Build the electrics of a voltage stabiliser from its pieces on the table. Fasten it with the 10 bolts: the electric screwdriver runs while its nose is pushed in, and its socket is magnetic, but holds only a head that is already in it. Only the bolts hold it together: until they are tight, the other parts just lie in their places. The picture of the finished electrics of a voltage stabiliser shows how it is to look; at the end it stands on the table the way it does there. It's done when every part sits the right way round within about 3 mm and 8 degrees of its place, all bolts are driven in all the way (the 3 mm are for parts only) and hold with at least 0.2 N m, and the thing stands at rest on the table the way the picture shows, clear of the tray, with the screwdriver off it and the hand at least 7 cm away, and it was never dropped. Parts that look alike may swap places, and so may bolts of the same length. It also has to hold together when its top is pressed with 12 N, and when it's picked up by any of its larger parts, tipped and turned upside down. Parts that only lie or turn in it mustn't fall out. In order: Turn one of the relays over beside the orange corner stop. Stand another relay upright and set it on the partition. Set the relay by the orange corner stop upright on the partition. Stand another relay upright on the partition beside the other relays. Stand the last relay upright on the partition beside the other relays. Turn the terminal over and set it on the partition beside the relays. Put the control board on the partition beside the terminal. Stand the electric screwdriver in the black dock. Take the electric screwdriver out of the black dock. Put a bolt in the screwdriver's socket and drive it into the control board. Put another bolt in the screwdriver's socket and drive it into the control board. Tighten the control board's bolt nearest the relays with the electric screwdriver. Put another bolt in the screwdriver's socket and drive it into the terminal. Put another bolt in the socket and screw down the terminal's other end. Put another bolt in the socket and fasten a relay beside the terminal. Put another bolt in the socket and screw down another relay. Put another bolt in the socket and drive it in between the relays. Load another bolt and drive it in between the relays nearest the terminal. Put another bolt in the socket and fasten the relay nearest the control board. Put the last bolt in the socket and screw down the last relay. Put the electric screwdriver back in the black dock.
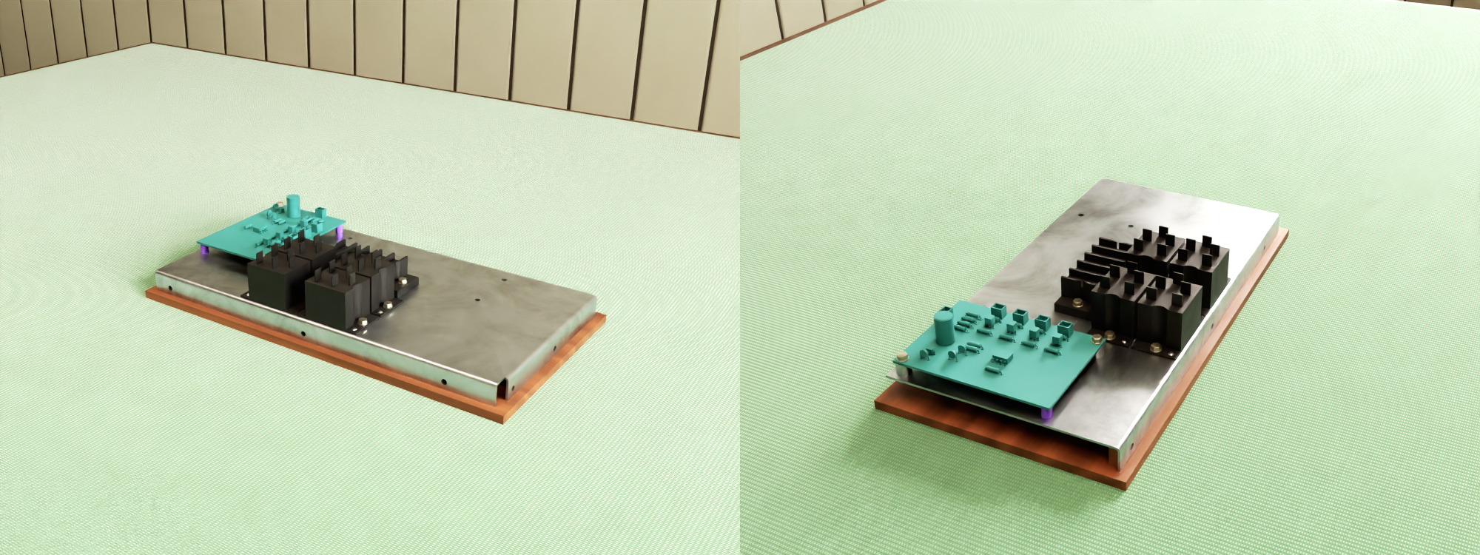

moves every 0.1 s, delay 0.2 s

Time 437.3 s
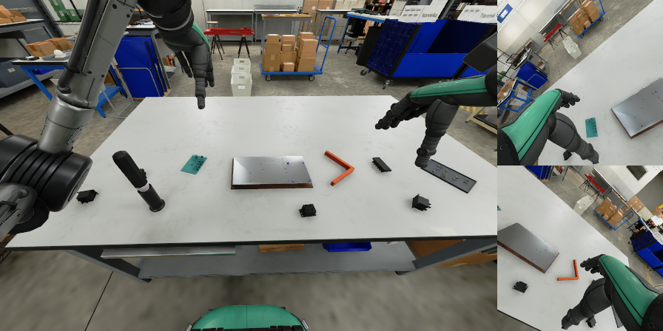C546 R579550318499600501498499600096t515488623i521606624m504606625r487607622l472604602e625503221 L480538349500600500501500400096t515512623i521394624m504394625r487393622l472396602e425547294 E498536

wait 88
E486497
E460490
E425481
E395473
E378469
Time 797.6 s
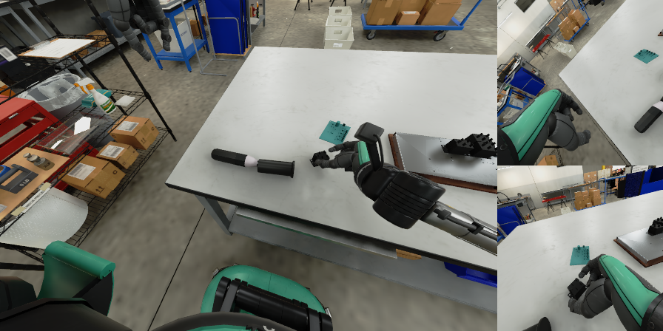C555 R549590321451571552574502567029t515517624i515577625m506544574r490540566l479540559e619561225 L455530350500600501446501416021t515478624i515428626m506456574r490459566l478461559e387526282 E517541

R501498501496482496500
R501498502497482496500
R501498502497481496500
R500498501497481495500
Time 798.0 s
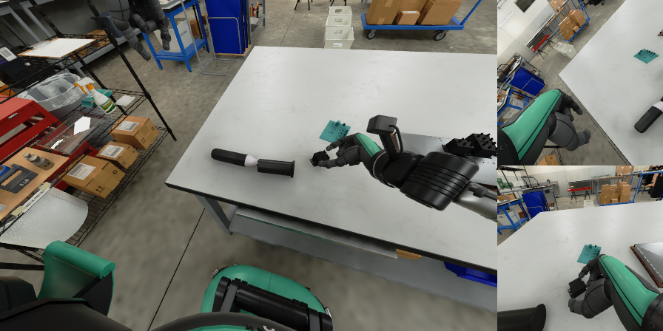C555 R549590321444576533553503585029t515517624i515577625m506544574r490540566l479540560e623553223 L455530350500600501446501416021t515478624i515428626m506456574r490459566l478461559e387526282 E517541

R500498501497481495500
R500498502498481495500
R500498502498482495500
R500499501499482495500
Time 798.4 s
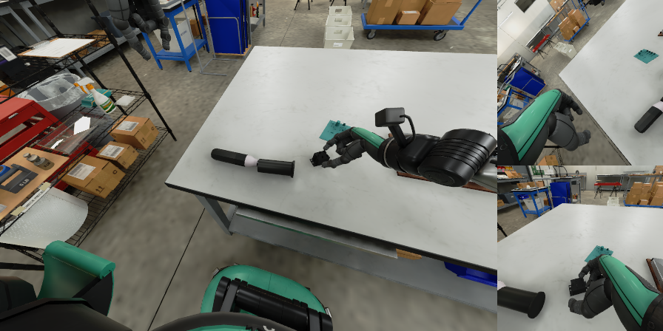C555 R549589321443581513529505596029t515517624i515577625m506544574r490540566l479540560e624549224 L455530350500600501446501416021t515478624i515428626m506456574r490459566l478461559e387526282 E517541

R500499501499481495500
R499499501499481494500
R498498501500481494500
R499498501500482494500e496496514
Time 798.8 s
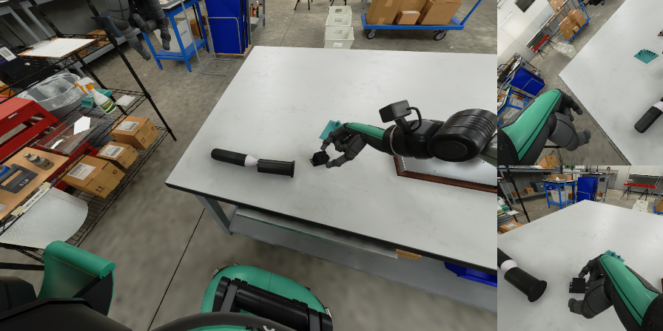C555 R549589321447585497503506600029t515517624i515577625m506544574r490540566l479540560e623548228 L455530350500600501446501416021t515478624i515428626m506456574r490459566l478461559e387526282 E517541

R499498501500482495500
R499498501501481495500
R498499501501481494500
R498498501501482494500
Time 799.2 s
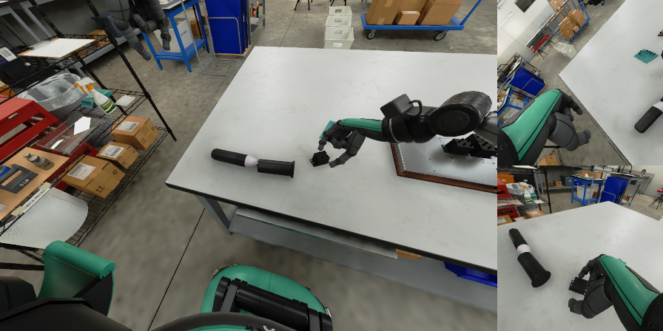C555 R549589321457589483477507597029t515517624i515577625m506544574r490540566l479540560e621547234 L455530350500600501446501416021t515478624i515428626m506456574r490459566l478461559e387526282 E517541

R499498500502482495500
R499498500502482495500
R499499500502481495500
R499499500503481495500
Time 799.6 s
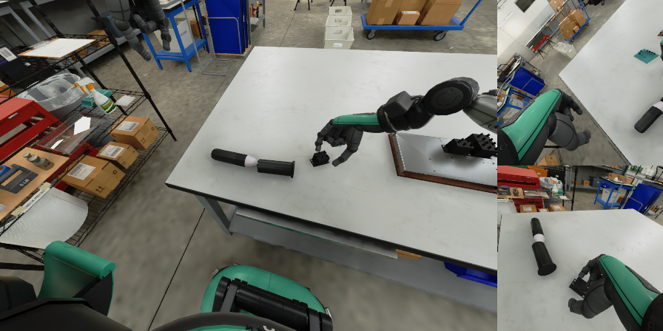C555 R549589321470592475452508587029t515517624i515577625m506544574r490540566l479540560e619547240 L455530350500600501446501416021t515478624i515428626m506456574r490459566l478461559e387526281 E517541

R499499500503482495500
R498498500503482495500
R498498500504482496500e494496512
R499498500504482496500
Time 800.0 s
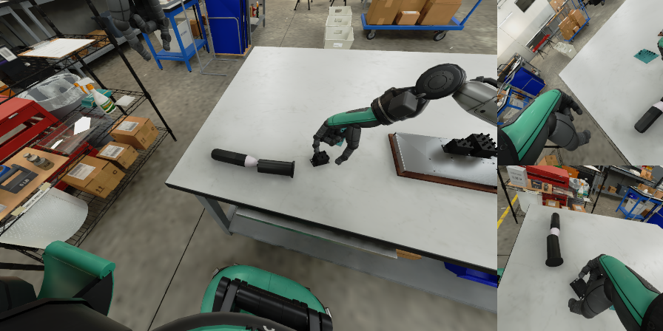C555 R549588320484595472431509572029t515517624i515577625m506544574r490540566l479540560e616547245 L455530350500600501446501416021t515478624i515428626m506456574r490459566l478461559e387526282 E517541

R499498499504482496500
R499499499504481497500
R498499499504481497500
R499498499505482497500
